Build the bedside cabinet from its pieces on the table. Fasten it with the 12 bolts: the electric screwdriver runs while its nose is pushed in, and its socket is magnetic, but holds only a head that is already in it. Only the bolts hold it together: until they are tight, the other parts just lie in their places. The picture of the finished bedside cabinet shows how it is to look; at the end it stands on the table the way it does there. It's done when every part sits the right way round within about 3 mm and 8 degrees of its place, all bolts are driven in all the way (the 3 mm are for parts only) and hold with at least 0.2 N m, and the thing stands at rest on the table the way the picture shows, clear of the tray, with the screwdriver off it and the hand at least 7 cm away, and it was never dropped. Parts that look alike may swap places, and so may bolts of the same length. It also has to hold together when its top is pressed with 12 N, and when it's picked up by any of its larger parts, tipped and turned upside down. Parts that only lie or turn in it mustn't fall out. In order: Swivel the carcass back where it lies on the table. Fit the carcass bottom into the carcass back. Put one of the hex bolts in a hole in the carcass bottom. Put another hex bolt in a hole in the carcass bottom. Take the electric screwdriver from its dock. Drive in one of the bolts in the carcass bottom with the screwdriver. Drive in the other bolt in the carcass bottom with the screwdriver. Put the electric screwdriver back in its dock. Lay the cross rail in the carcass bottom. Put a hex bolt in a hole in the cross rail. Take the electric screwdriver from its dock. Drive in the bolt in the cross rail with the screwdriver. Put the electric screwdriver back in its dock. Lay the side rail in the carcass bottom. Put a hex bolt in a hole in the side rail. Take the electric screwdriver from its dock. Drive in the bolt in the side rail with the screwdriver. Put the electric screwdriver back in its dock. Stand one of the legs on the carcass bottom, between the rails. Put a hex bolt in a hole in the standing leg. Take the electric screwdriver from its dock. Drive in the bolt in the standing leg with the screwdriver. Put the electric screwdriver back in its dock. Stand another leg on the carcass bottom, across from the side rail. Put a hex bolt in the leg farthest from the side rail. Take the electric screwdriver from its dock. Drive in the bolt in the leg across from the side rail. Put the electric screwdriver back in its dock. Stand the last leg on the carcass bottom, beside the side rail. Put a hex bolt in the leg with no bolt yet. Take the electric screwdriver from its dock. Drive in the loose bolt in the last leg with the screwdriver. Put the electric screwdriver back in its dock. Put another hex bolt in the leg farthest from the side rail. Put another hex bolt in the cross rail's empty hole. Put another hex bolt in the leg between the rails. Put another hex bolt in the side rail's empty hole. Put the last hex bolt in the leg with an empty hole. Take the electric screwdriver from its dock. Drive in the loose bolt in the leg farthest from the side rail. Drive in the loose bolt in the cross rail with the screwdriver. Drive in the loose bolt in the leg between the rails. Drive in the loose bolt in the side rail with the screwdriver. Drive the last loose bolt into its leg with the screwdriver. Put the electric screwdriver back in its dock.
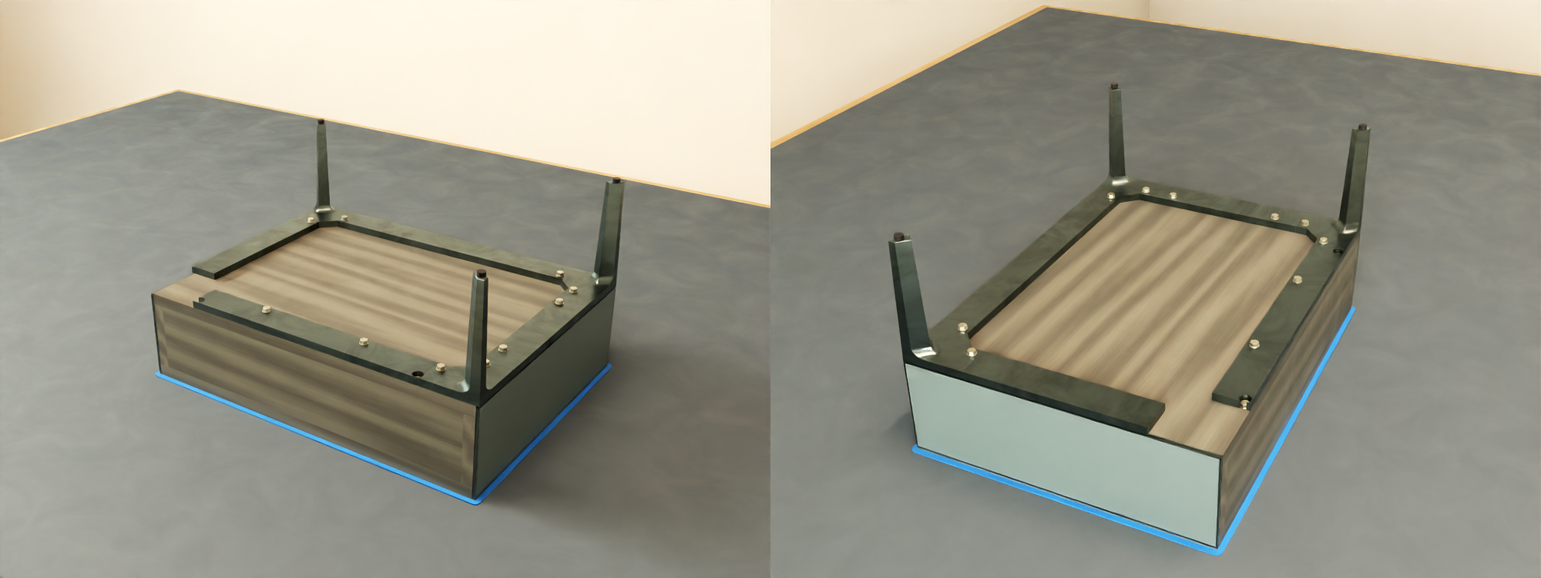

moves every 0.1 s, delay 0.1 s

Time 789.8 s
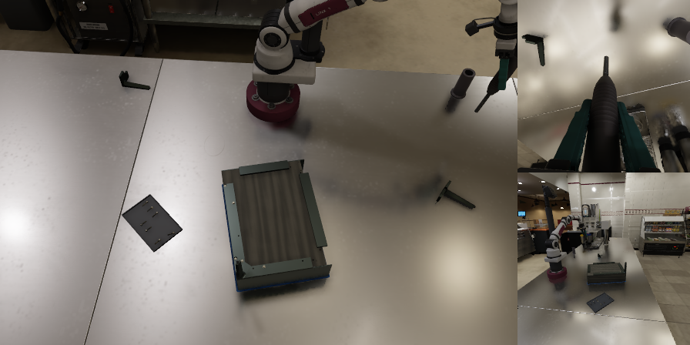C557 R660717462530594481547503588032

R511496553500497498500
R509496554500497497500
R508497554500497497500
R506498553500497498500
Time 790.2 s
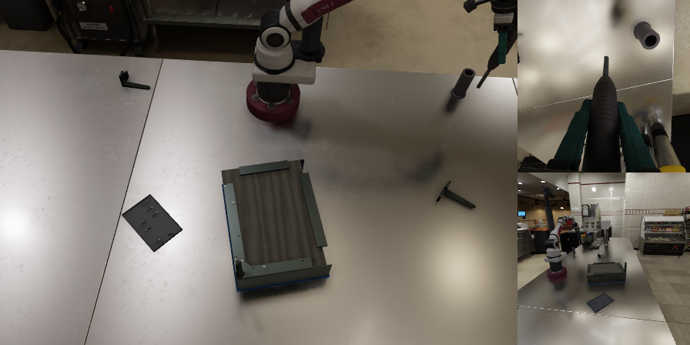C557 R664715485534592482544502590032

R504500549500497498500
R502506541501498498500
R501513531501498498500
R500520519
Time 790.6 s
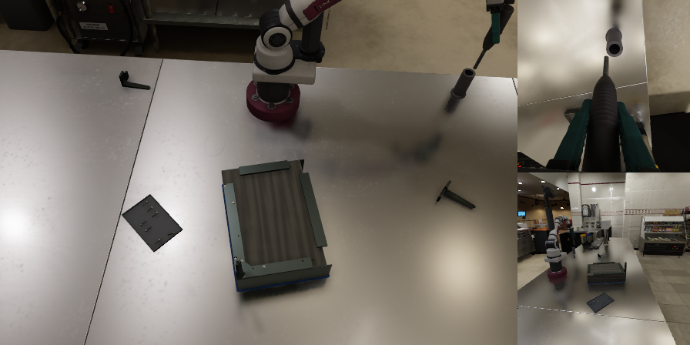C557 R665718502537591483541501591032

R499527509
R499532503
R499535500
R499535500
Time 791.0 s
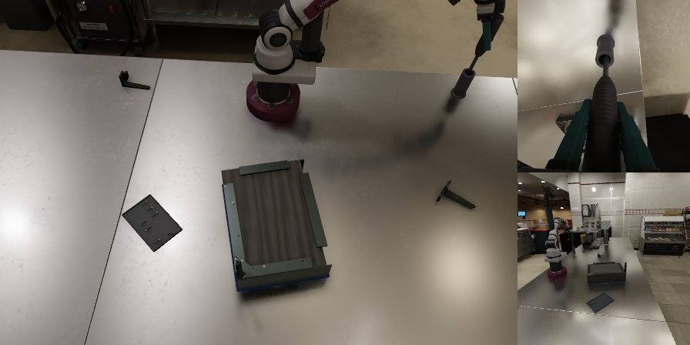C557 R665729505537591483541500591032

R498531499
R498523499
R499515499
R500508499
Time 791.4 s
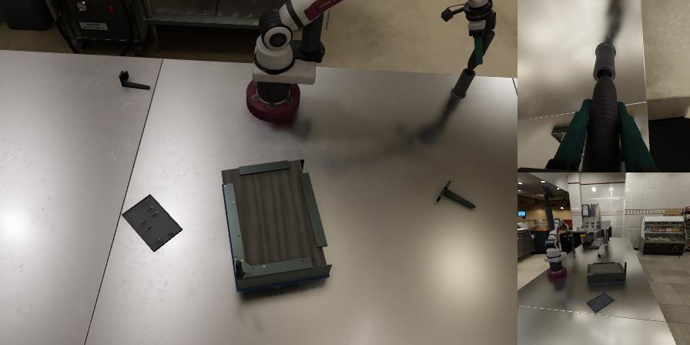C557 R665741505537591483541500591032

hold
hold
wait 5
R500501500
R500504500
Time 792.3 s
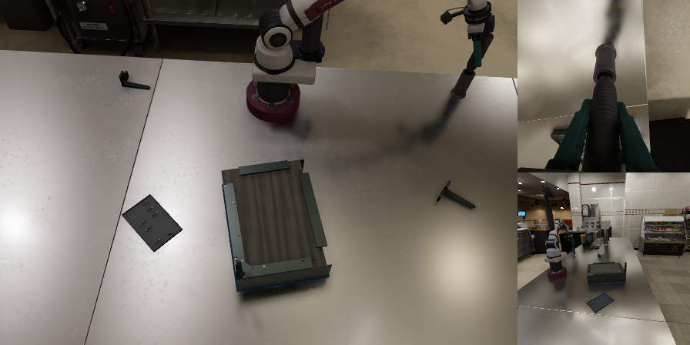C557 R665743505537591483541500591032

R500507501
R500509501
R500508500
R500505500
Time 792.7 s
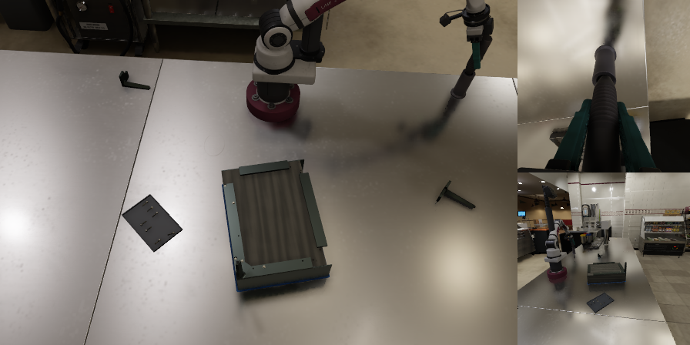C557 R665746505537591483541501591032

hold
hold
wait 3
R500502501501500500520
R500501501
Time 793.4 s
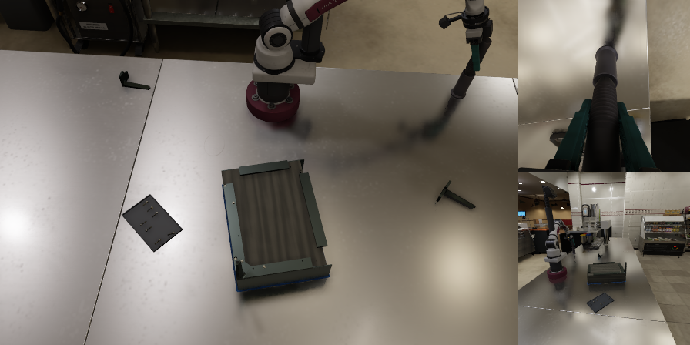C557 R665747504537591483541501591032

R500499501500500500500
hold
hold
hold
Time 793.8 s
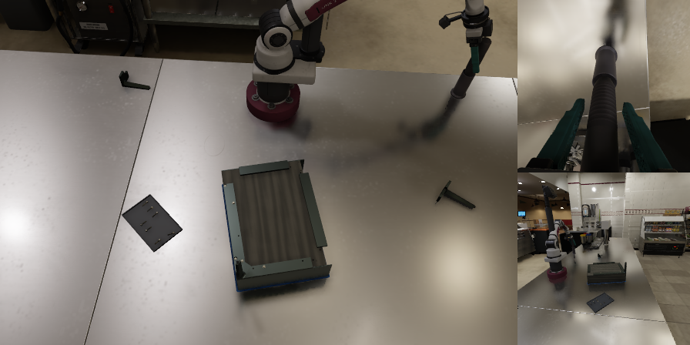C557 R665747504537591483540501591052

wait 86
R500499501
R498497501
R496493501
R495487502
R493482503
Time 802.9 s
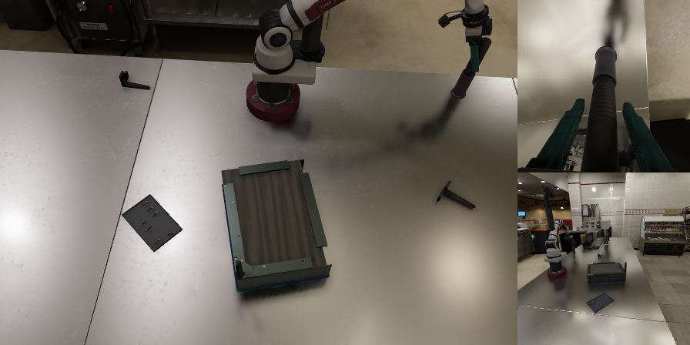C557 R664745505538591483540501591052

R490478504
R489476505
R490475505
R491473504
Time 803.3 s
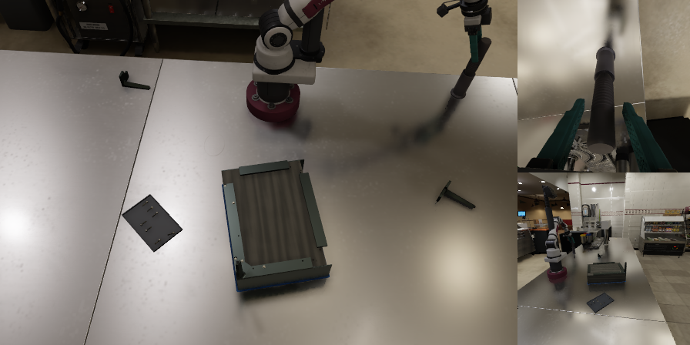C557 R661737506538591483540501591052

R493469501
R496467497
R499471486500501502500
R500478475500502504500
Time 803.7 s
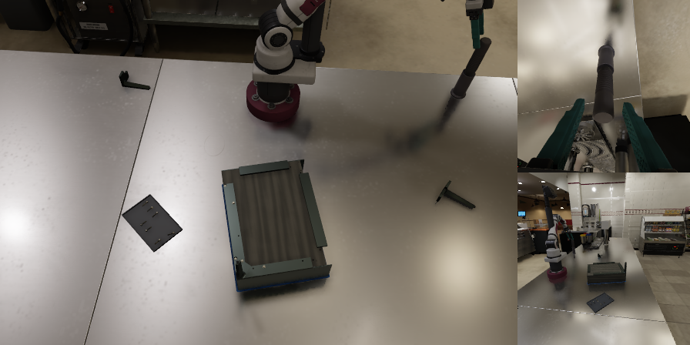C557 R658722506537591483540501591052

R501491463500503505500
R501502454500504505500
R500510450500504505500
R498513449500504506506
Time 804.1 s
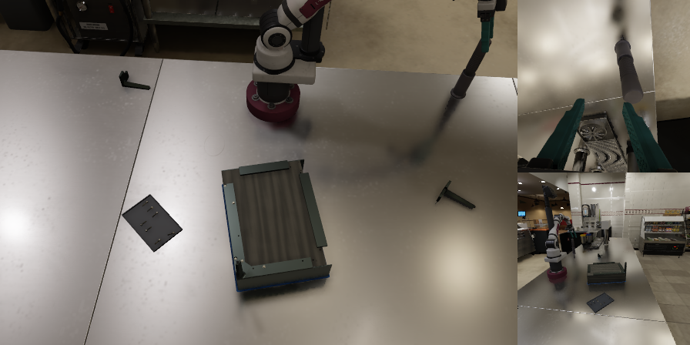C557 R658719490530594482544503590052

R494517447501503506500
R491519445501503505500
R488520445501504505500
R486520446501504505500
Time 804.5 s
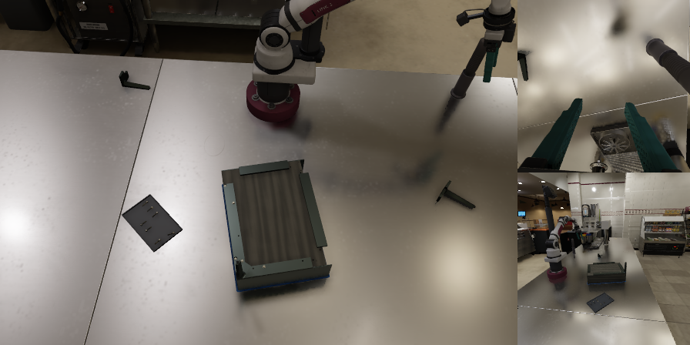C557 R655727468522596483548505588058

R484521447502504504500
R482522449502504504500
R482521453502503504500
R481521456503503504500
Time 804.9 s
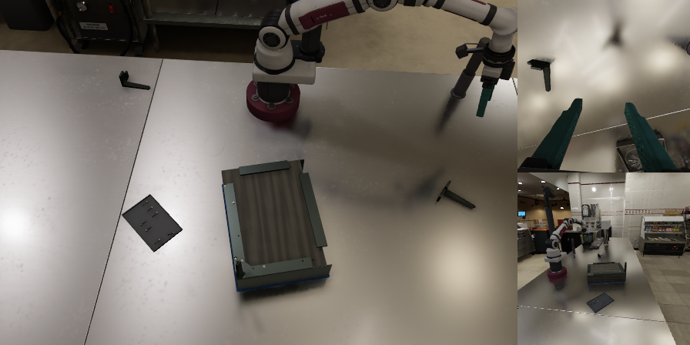C557 R649734448516598485552505585058

R479522456503503504500
R477524455503503503500
R475526457503503503500
R473529459503503502500
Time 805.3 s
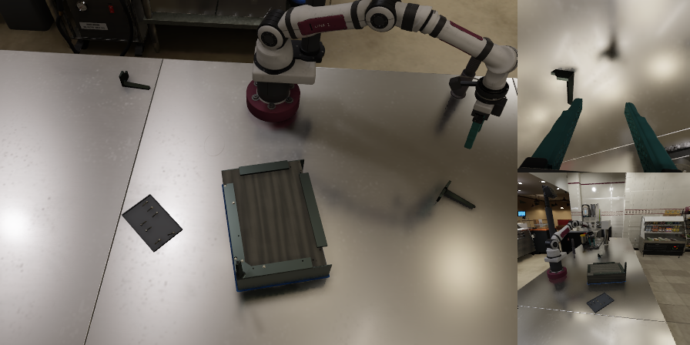C557 R639745427509599490555503583058

R475531463503503502500
R478531468502503502500
R484526476502502501500
R490521484
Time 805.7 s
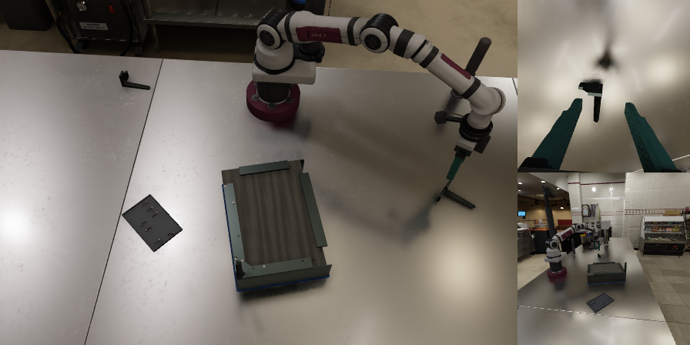C557 R629758413506600495559501581058

R496515492500501500500
R500510497
R501505500
hold
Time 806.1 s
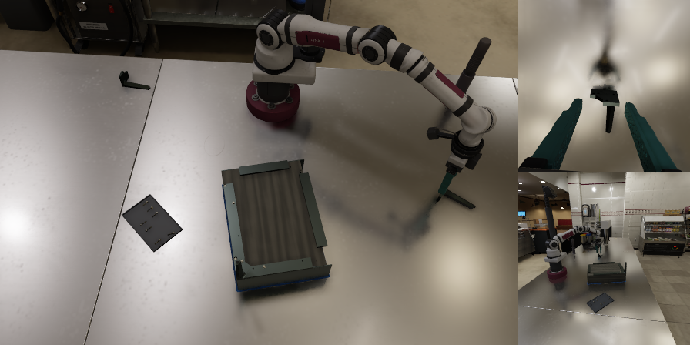C557 R627763410506600495560500580058

hold
hold
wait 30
R501504500
R501509500500499501500
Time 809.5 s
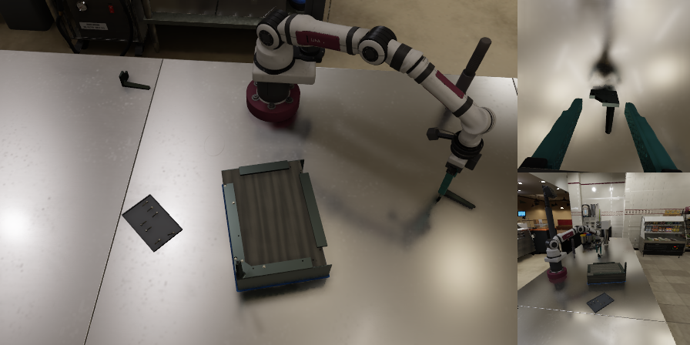C557 R627764410506600495560500580058

R501516500
R501522499500499500500
R501523499
R501520499
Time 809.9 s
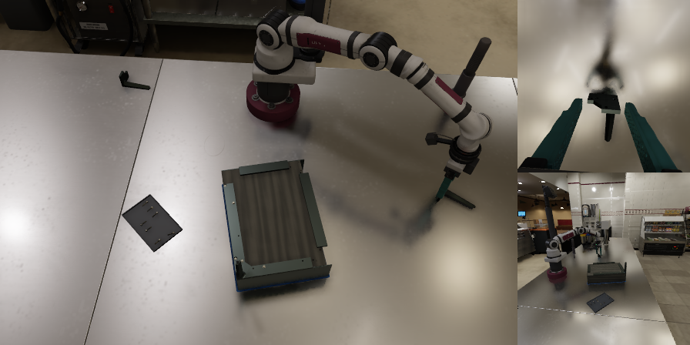C557 R628772410505600496559500581058

R501513498
R501507499
hold
R500501500
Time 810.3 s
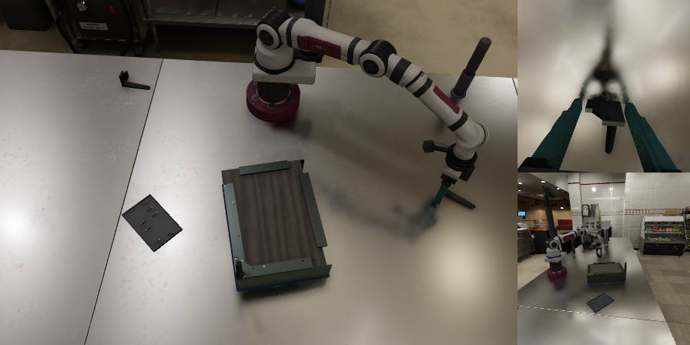C557 R628776409506600495559500581058

R500500500500500500460
R500500500500500500460
R500500500500500500460
R500500500500500500490
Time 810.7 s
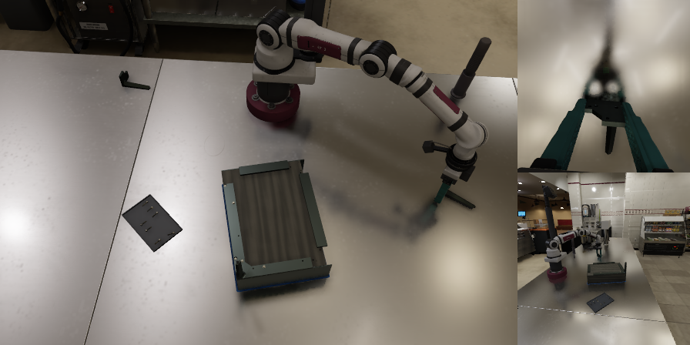C557 R628776409506600495559500581048

R500500500500500500490
R500500500500500500490
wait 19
R500498500
R501494500
R501489500
R500484499
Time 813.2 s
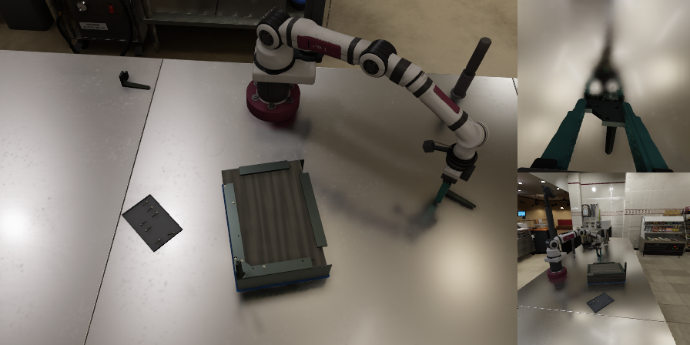C557 R628775409506600495559500581048

R494482498500499500500
R487482498500497500500
R476485499500496500500
R465491501501495501500
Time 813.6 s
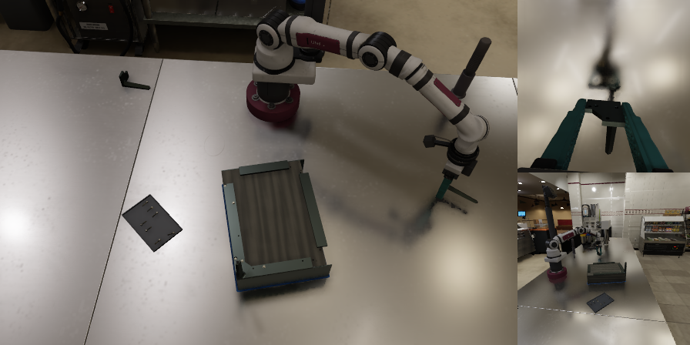C557 R626769409506600495557500582048

R456497504501494501500
R451502507501494501500
R449504511500494502500
R449502514500495502500
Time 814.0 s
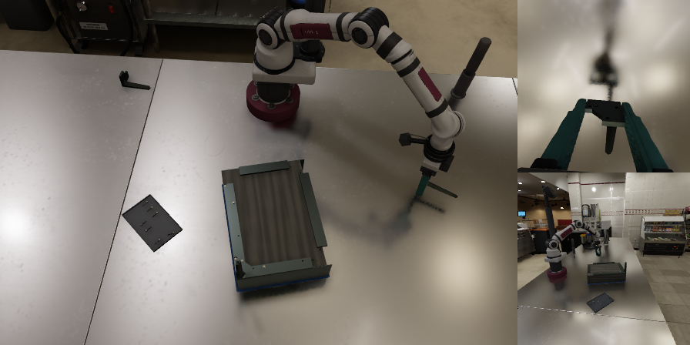C557 R609767410507600496550500586048

R451500518501495501500
R452500520501496501500
R454501522501497501500
R457503522500497501500
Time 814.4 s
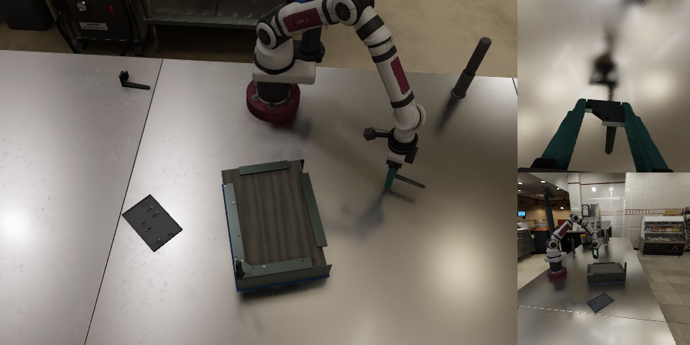C557 R589767417508600496544500590048

R464507519
R473510516
R483513511501499501500
R491515505
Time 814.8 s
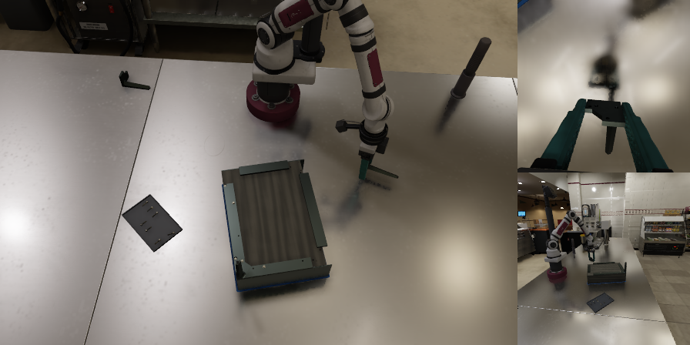C557 R573770425507600496541500591048

R496514502
R500511501
R501507501
R500503500
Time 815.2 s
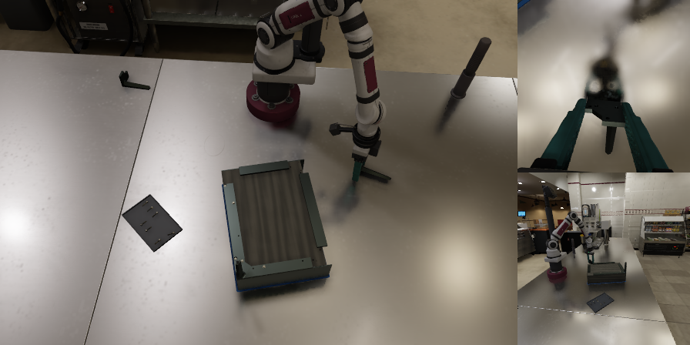C557 R572776426507600497541500591048

R500501500
hold
hold
hold
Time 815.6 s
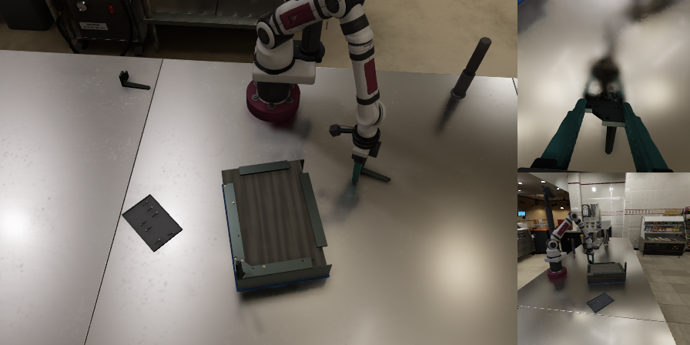C557 R572776426507600497541500591048

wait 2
R500500500500500500515
R500500500500500500510
R500499500
hold
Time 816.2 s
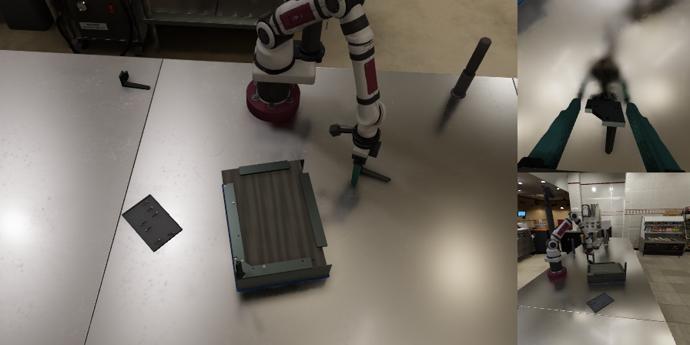C557 R572776426507600497541500591063

hold
hold
hold
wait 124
R500497500
